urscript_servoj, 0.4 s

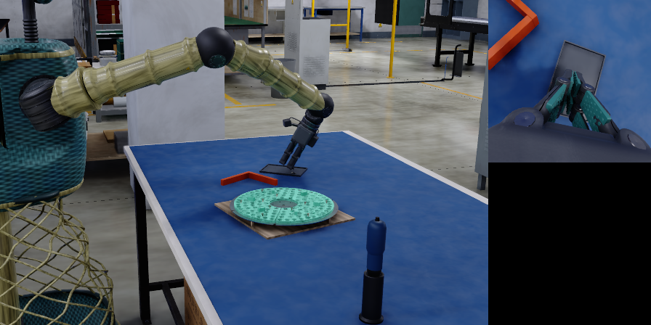R joints 114 23 32 68 -21 -77 50, 852 -213 40, -37 29 -88, 62 78 0, 2. Torso joints 502. Base. Camera -30 -2162 646, 33 90 -27, 94 -35 0
servoj([1.9946, 0.4045, 0.5601, 1.1915, -0.3711, -1.3394, 0.8762])
rq_move(251)
set_torso([0.502])
set_base([0.000, 0.000, 0.0000])

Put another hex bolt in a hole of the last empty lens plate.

servoj([2.0344, 0.4280, 0.5294, 1.2729, -0.2975, -1.2032, 1.0626])
rq_move(255)
set_base([0.000, 0.000, -0.0001])
